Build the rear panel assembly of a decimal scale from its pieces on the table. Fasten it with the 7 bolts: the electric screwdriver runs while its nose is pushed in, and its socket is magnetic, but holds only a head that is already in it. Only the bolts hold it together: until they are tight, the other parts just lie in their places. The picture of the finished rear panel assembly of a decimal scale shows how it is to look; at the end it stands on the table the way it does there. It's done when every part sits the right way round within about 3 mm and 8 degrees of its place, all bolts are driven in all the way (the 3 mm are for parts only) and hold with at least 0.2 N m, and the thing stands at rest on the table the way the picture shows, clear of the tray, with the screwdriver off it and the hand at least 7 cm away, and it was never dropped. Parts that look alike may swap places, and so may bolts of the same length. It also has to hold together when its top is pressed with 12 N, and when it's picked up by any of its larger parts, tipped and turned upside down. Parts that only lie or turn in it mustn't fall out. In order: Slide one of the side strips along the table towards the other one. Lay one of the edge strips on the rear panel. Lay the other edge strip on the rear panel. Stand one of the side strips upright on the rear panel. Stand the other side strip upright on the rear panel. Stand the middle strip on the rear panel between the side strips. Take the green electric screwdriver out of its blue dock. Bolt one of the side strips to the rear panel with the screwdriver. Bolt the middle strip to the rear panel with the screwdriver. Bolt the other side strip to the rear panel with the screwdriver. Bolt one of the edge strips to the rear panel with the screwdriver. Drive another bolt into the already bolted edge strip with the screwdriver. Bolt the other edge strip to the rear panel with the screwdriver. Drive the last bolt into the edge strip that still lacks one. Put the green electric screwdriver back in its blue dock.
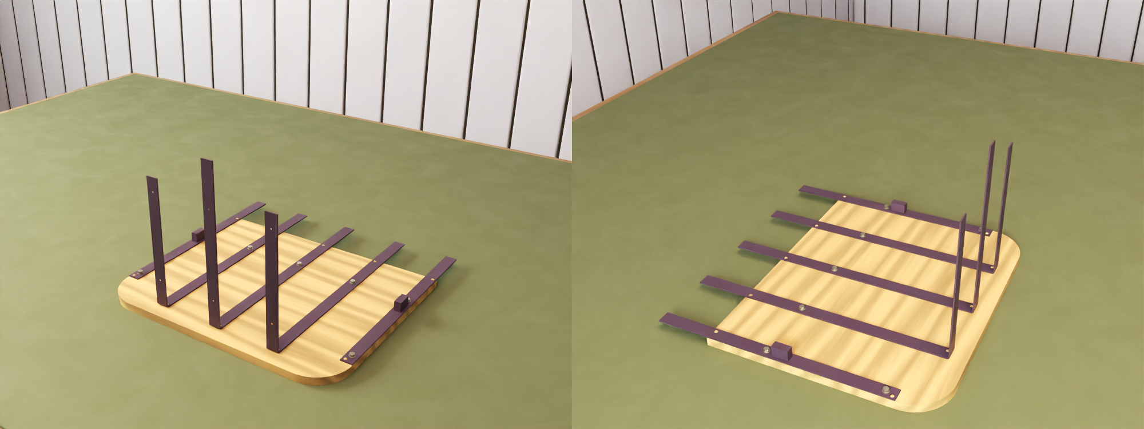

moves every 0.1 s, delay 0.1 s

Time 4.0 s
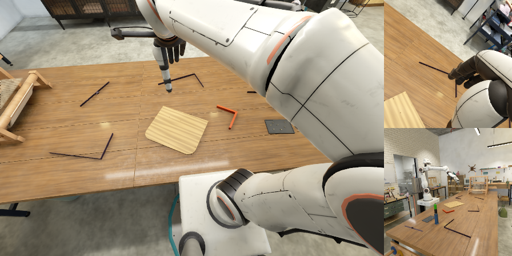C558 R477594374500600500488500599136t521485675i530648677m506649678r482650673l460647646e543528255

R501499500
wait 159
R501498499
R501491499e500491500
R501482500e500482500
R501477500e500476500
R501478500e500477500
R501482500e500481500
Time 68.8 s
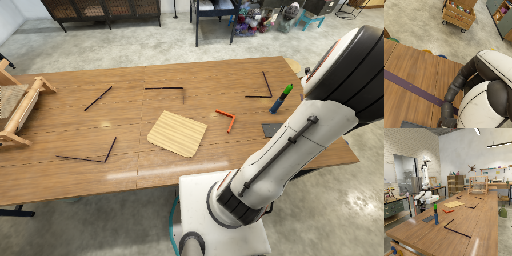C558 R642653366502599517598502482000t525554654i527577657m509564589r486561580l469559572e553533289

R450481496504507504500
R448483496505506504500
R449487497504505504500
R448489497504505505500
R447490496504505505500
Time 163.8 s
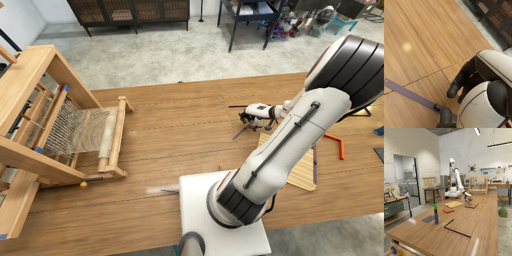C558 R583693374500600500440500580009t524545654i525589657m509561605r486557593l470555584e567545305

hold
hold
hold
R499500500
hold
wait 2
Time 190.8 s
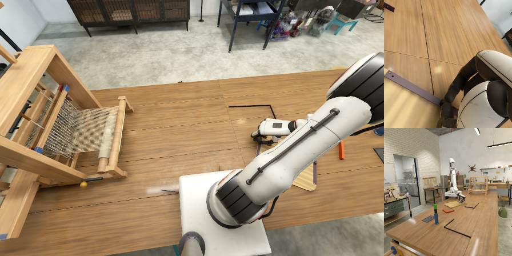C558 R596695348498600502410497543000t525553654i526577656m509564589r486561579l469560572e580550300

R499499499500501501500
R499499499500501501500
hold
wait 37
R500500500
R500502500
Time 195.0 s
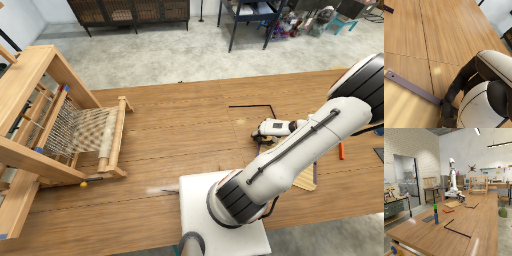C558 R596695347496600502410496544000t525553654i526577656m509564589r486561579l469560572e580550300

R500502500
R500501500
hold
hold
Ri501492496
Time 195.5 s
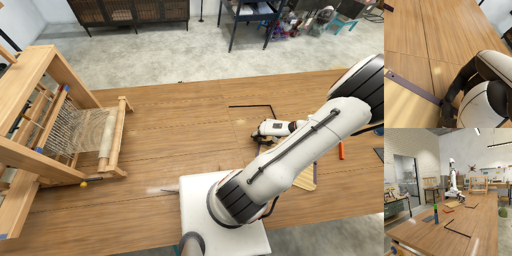C558 R596696348496600502410496544000t525554653i527576656m510564589r486561579l469560572e581550300

hold
hold
hold
Rt501509497
hold
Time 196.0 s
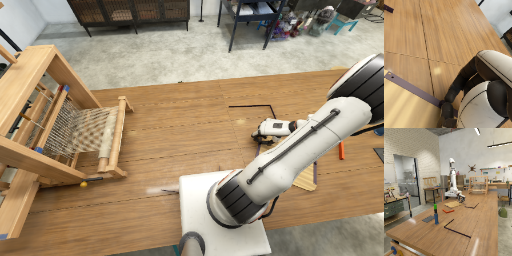C558 R596695348496600502410496544000t525553653i527575656m510564589r486561579l469560572e581550300

hold
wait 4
R499502500
hold
hold
Rl500500501
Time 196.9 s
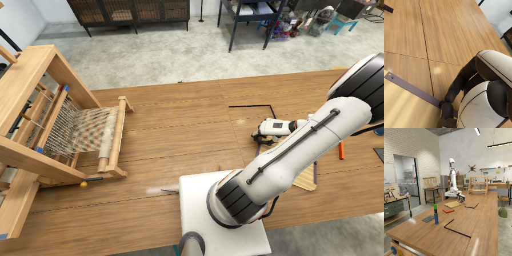C558 R596695348496600502410496544000t525553654i527575655m510564590r486561579l468560572e580550300

hold
hold
Rl501500500
hold
hold
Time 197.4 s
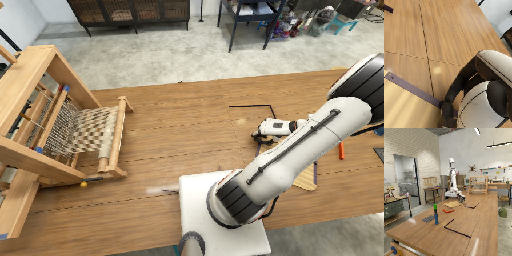C558 R597695348496600502410496544000t525554653i527575656m510564589r486561579l469560573e580550300

hold
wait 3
Rt500506498i501494498
Rt500502499i500499499m500499502r500499501l500499501
Rt500499500i500502500
Rt500498500i499503500m500500501
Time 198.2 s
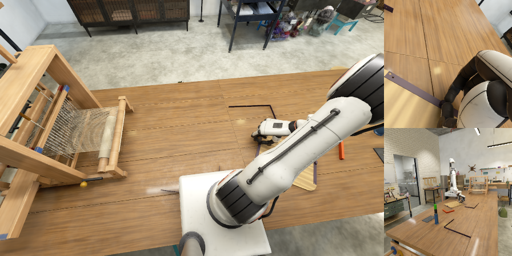C558 R597696348496600502410496544000t524554654i527575656m510563590r486561579l469559573e581550300

Rt500498500i499503500
Rt500496500i499505500m500500503r500499503l501499503
Rt500493500i499509500m499499508r500498507l501498506
Rt500495501m499500508r500498508l500499506
Ri499505501m499500508r500499508l500499506
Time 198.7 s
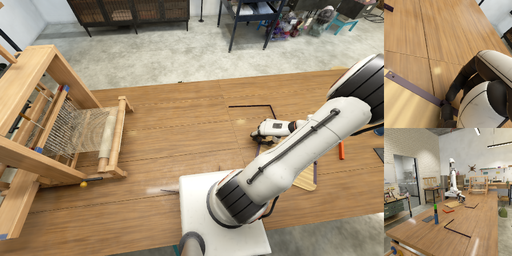C558 R596696348496600502410496544005t524547654i525585656m509563596r486558585l470557578e581550300

Rm500498506r500499506l500499505
Rm500499505r500499504l501499504
Rr500500503
Rm500501502
Rr500500501
hold
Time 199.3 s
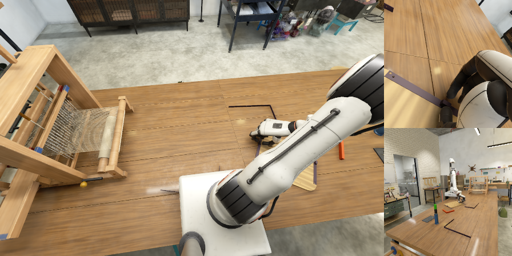C558 R596696348496600502410496544007t524546655i525588657m509562605r486557594l470556584e581550300

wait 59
R500498500
R500496500
R500492499
R499489499
R499486500
R498484502499500500500
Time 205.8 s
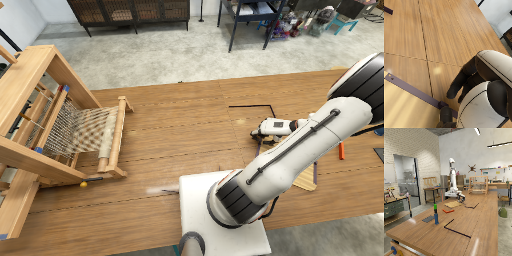C558 R596692348496600502410496544007t524546655i525588657m509562605r486557594l470556584e579548299

R491484508496497501500i500499500
R479489519492493503500
R469493528489491504500
R465498531488490504500
R463499532487489504500
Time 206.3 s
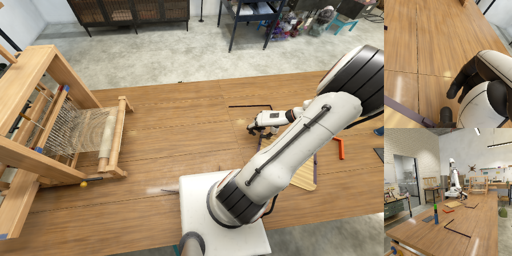C558 R587686356493599488406497535007t524546655i525587657m509562605r486557594l470556584e573550309

R464499532487489504500
R463500532487489505500
R463501532488490505500
R468501527490491504500
R476500520492494503500
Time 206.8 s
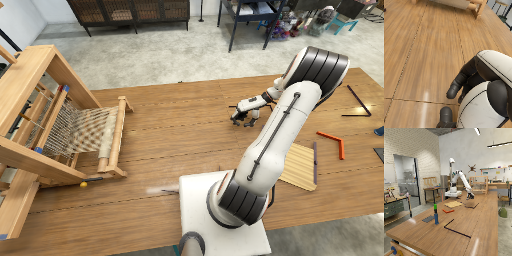C558 R567686372491592463401497515007t524546655i525587657m509562605r486557594l470556584e567564329

R486500510496497502500
R494500503499499502500
hold
hold
hold
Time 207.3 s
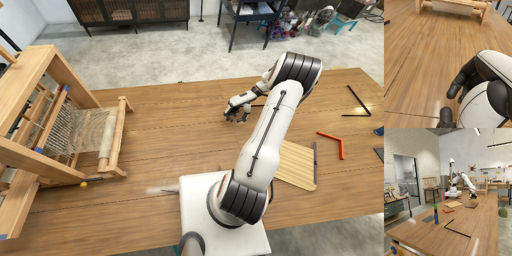C558 R562686376491590457401495511007t524546655i525587657m509562605r486557594l470556584e566568332

hold
B500497500
B500488500
B500475500
B499463500
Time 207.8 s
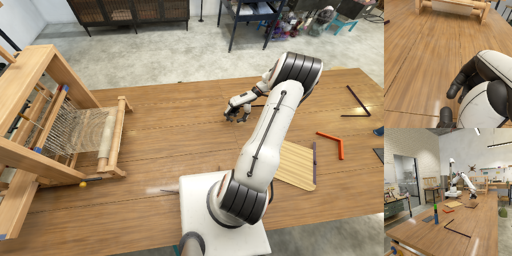C558 R565686376491590457401495511007t524546655i525587657m509562605r486557594l470556584e571567333

B499453500
B499446499
B499440499
B499436500
B499436500
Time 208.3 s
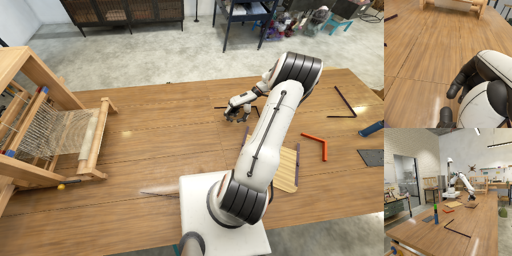C559 R572686374490590457401495512007t524546655i525587657m509562605r486557594l470556584e579568331

B499437500
B500442500
B500448500
B499457499
B499467499
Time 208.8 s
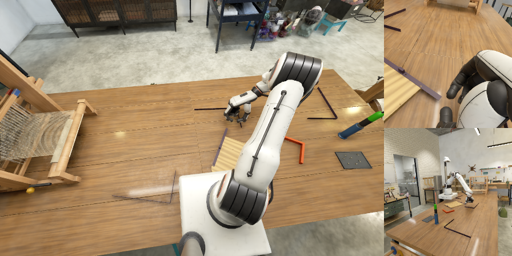C558 R569684377491590457401495510007t524546655i525587657m509562605r486557594l470556584e576565333

B500479500
hold
hold
hold
hold
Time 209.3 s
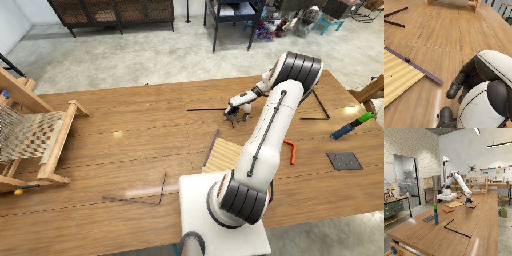C558 R559684378491590457401495511007t524546655i525587657m509562605r486557594l470556584e564565334

hold
hold
hold
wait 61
R500501499
R500509499
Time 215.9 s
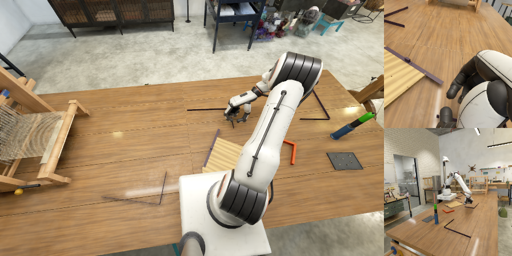C558 R560684378491590457401495511007t524546655i525587657m509562605r486557594l470556584e565565334

R500519499
R500524499
R500523499t500503500i500497500
R500517499501500500500t500501499i500498499
R499511499t500503499i500496498m500500498r500500498l500500498
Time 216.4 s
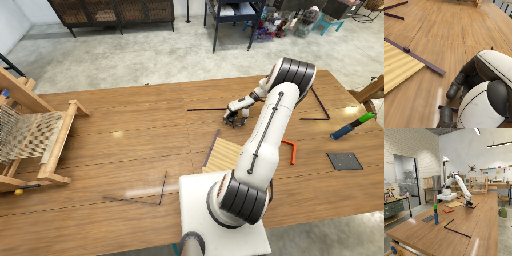C558 R561695377490590457401494511005t524548655i525586657m509562605r486557594l470556584e567572338

R500506500t500505498i501494497m500500495r500500496l500500496
R500504499r500500496l501500496
Rt500504499m500500495r500500496l501501496
Rt500503500i500498500m500500496r500500496l501501496
Ri500498500m500500496r500501496
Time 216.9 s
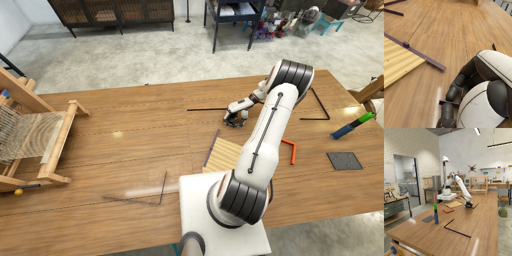C558 R561697378491590457401495511000t526553652i526580654m509562598r486557588l471557578e567573338

Rm500500496r500501496l500500497
Rt499502500i500498500m500500496r500501496l500500497
Rt499503500i500498500m500500496r500501496l500501497
Ri500498500m500501496r500501496l500501498
Rt499503500i500498500r500501497l499501498
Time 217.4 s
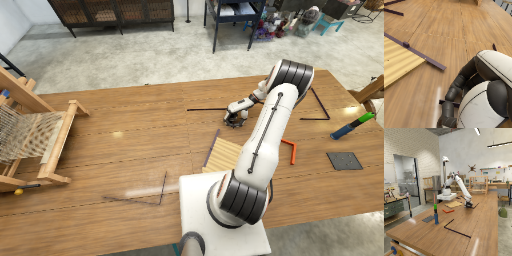C558 R561697378491590457401495511000t526556652i527577654m509562591r486559582l470558574e567573338

Ri500498500m500502498r499502498l499501499
Ri500497499l499502499
Rt500503500r499502499
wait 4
R499500499
R499499499t499502500i500498500
hold
R499499499
R499498499l501499501
R499495499m500500501r500500501
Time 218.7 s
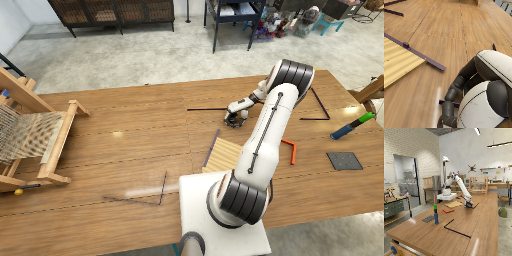C558 R561697378490590457401495511000t525557653i526576656m509564589r485561579l469560572e567573338

R500491500
R500485501m500499501
R500480504m500499501l501500501
R499475507
R499473511m500500501r500499501
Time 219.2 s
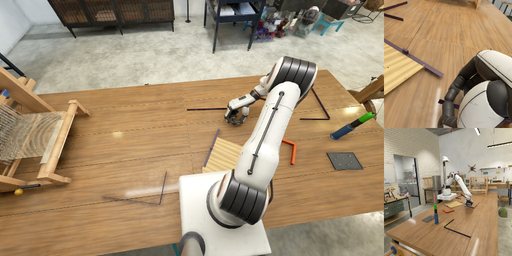C558 R561688380491590458401495511000t525557653i526576656m509563591r485561581l469559573e565569336

R499469515
R499469518
R499471522
R499475525
R498478528
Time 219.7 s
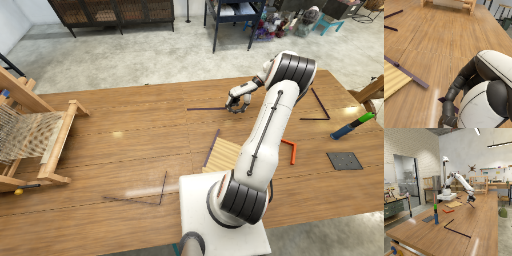C558 R560673391491590458401495511000t524558653i526576656m509563591r485560582l469559574e563568337

R498482530
R497486533t501502500
R498491532
R499494530
R499497526
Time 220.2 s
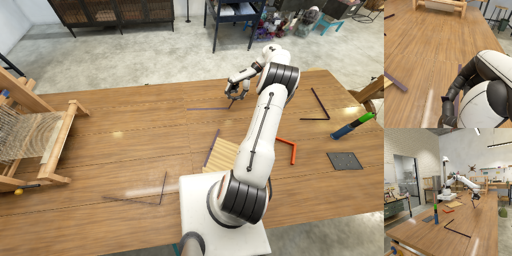C558 R560666408491590457401495511000t525558654i526576656m509563591r485560582l469559574e563582344

R499500521i500498499
R499501515
R499501508
R499501503i500499500
Rt499500500i500500501
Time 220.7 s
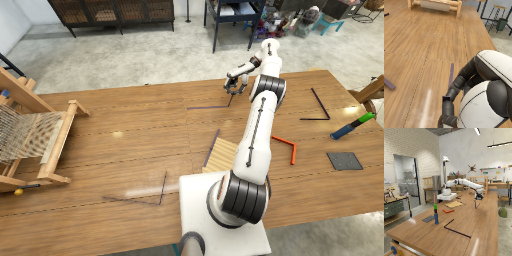C558 R559666415491590457401495511000t525558654i526576656m509563591r485560582l469559574e563594348

Rt500499500i500501500
Rt500498500i500502499
Rt500497500i499503499
Rt500496500i499503500
Ri500503500m500498504r500499503l500498503
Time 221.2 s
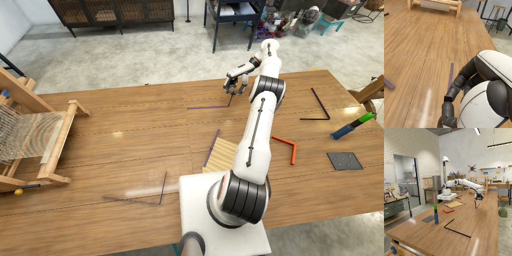C558 R559666415491590457401495511000t525555654i526579656m509563591r485560582l469559574e563595349

Ri500502501m500499507r500500505l501497504
Rt500498501r500499506l500499503
Rm500500503r500500505l501497504
Rm500500503l501498504
Rm500500503r500500503l501498504
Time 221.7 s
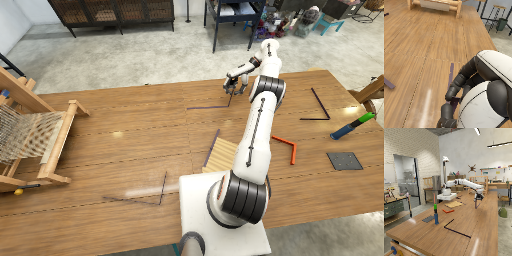C558 R559666415491590457401495511000t525552655i526581657m509562599r486559589l470554580e563595349

Rm500500503r500500503
Rm500500503l500500502
Rm500500503r500499502l500501502
Rm500500503
Rm500500503r500499501l500501501
Rr500499501
hold
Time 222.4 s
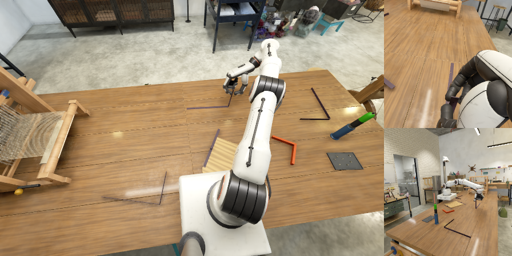C558 R559666415491590457401495511000t525552655i526581657m509561605r486557594l470555584e563595349

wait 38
R499499500
hold
R499499501500499500500
R499499502
R498500502500499500500
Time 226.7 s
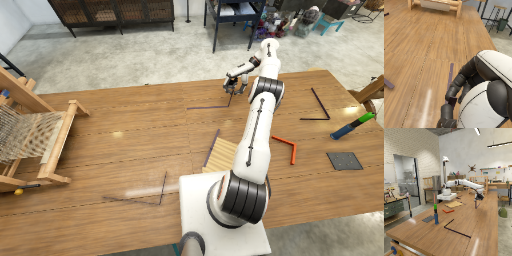C558 R559666417491590457401495510000t525552655i526581657m509561605r486557594l470555584e563597349

R498500502500499500500
R498499502500499500500
hold
hold
hold
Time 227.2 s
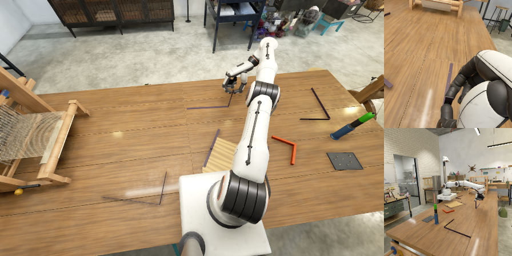C558 R559666418492590457401495509000t525552655i526581657m509561605r486557594l470555584e563602350

Rt500505500i500495500
hold
Rt499505500i500495500
R499499499t500500499i500499499
Rt501503497i501496497m499500498r500500498l500500499
Rt502508495i502492495m500499495r500500496l501500496
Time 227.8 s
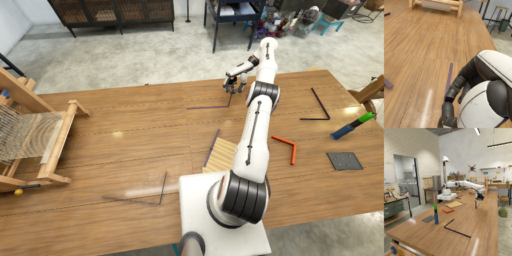C558 R559666418491590457401495509000t525556654i526576656m509561605r486557593l470555584e563602350

Rt501511494i502490494r500500496l501501496
Rt501510495m500500495r500500496l501501496
Rt501510495i501491495m500500495r500500496l501501496
Rr500501496
Rm500500496r500501496l500501497
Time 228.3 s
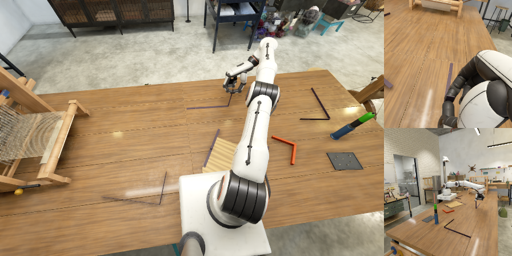C558 R559666418492590457401495509000t525557653i527575655m509561597r486557586l471557577e562602350

Ri502490495m500500496r500501496l500501497
Rm500500496r500501496l500501497
Rt502511495m500501496r500501496l500501497
hold
Rm500502498r499502498l499501499
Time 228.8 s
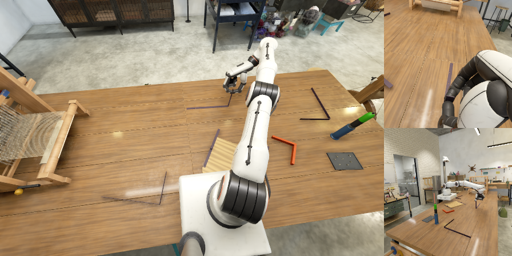C558 R559666418492590457401495509000t525557654i527575656m509562590r486559580l469559573e562602350

Rm500502498
Rr499502499
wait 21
R500497498
R500495498
R500491499500501501500
R500488499499502502500
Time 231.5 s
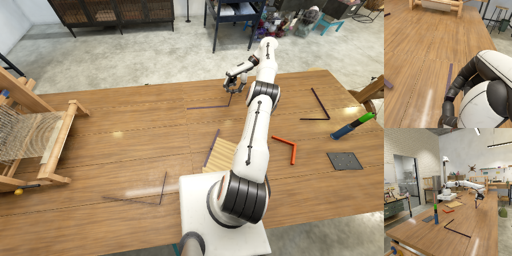C558 R559665418491590457401495509000t525557654i527575656m509564589r485561580l468559572e563602350

R501483498499502502500
R501480497499503502500
R504482495500507502500
R508487491500512501500
R513491488500516500500
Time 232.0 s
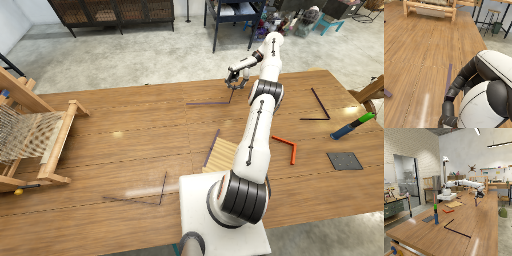C558 R560657417485589457402492518000t525557654i527575656m509564589r485561580l468559572e565591346

R516494488501518500500
R517496487501519500500
R517496486501519500500
R516496486501519500500
R517495486501519499500
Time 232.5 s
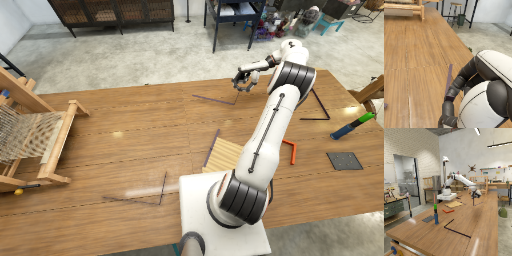C558 R568655411471589464414492550000t525557654i527575656m509564589r485561580l468559572e570569334

R517495486501519499500
R516495486501519500500
R515496486501518500500
R516496486500518499500
R516496486500519499500
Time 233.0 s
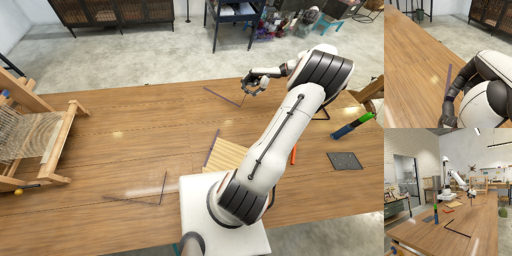C558 R576653405460589477437492577000t525558654i527575656m509564589r485561580l468559572e571555320

R515496486501519499500
R514496486501518499500
R514496486500518500500
R515496486500519500500
R515496486500519499500
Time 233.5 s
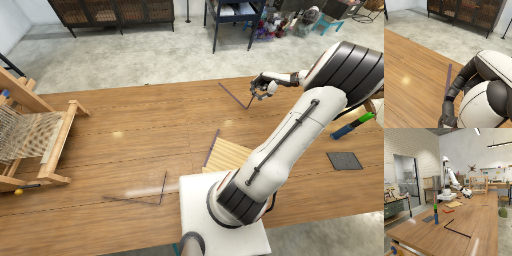C558 R584652399454589492468492594000t525558654i527575656m509564589r485561580l468559572e569544307

R514496485500518499500
R514496485500518499500
R514496485500518499500
R514496486500519499500
R514497486500519499500
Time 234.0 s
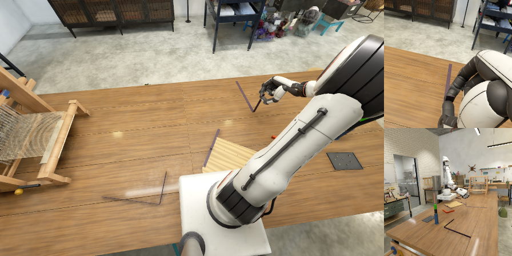C558 R593650392455589509503492600000t525558654i527575656m509564589r485561580l468559572e563537295

R514497486500519499500
R513496486500518499500
R512496486500518499500i502490494
R512496487500518499500
R513496487500518500500
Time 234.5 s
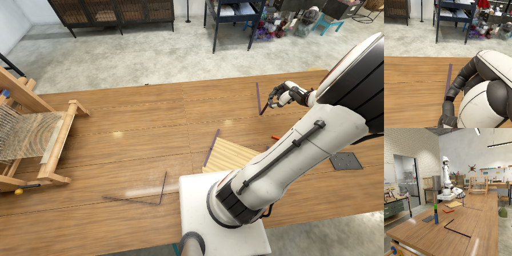C558 R601649385461589524539492592000t525558654i527575656m509564589r485561580l468559572e554531286

R510496490500515500500
R506497494499510499500
R502498498499505499500
hold
R500500500
